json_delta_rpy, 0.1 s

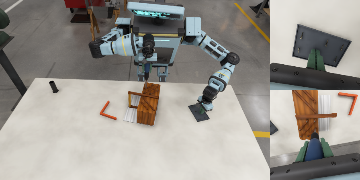R 379 -67 1082, 0 0 -100, 1 -100 0, 34. L 463 346 778, 0 0 -100, -93 -37 0, 1. Base. Camera 1283 -98 1823, -70 -4 -71, -5 100 0

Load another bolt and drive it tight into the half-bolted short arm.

{"right": {"grip": 0.01}, "left": {"position": {"x": 0.0, "y": -0.1, "z": 6.4}, "grip": 0.00}}
